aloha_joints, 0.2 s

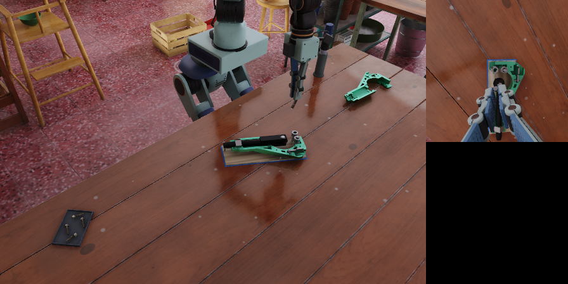R joints 47 16 37 109 -16 50 -75, 484 -135 205, 14 -8 -99, 94 -31 16, 8. Torso joints 281. Base. Camera 1044 -971 880, -56 48 -68, 66 76 0
[0.828, 0.279, 0.650, 1.901, -0.274, 0.878, -1.301, 0.06, 0.281, 0.000, 0.000, 0.000]

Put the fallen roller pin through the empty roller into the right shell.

[0.917, 0.349, 0.663, 1.877, -0.136, 0.846, -1.387, 0.00, 0.281, 0.000, 0.000, 0.000]
